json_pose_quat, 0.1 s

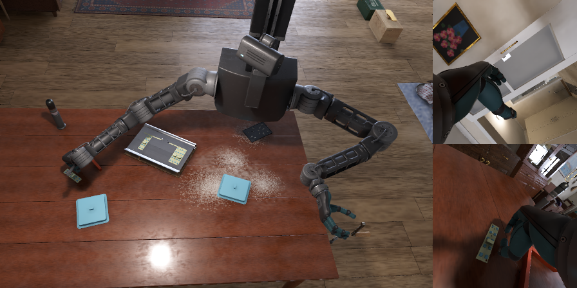R 350 -797 36, -3 -5 -100, -48 -88 5, 8, tips 17 31 106, 18 63 108, 6 44 74, -10 40 66. L 577 389 375, 42 91 0, -91 42 0, 75, tips 15 -2 125, 21 -92 126, 4 -92 125, -12 -92 122. Base. Camera 1093 -94 1419, -60 -2 -80, -14 99 8
{"right": {"position": [0.350, -0.797, 0.036], "rotation": [0.026, 0.969, -0.246, -0.007], "gripper": 0.008, "thumb": [0.017, 0.031, 0.106], "index": [0.018, 0.063, 0.108], "middle": [0.006, 0.044, 0.074], "ring": [-0.010, 0.040, 0.066]}, "left": {"position": [0.577, 0.389, 0.375], "rotation": [0.595, -0.381, 0.597, 0.380], "gripper": 0.075, "thumb": [0.015, -0.002, 0.125], "index": [0.021, -0.092, 0.126], "middle": [0.004, -0.092, 0.125], "ring": [-0.012, -0.092, 0.122]}, "base": [0.000, 0.000, 0.000]}

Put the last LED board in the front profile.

{"right": {"position": [0.366, -0.797, 0.020], "rotation": [0.027, 0.969, -0.246, -0.006], "thumb": [0.017, 0.030, 0.107]}}
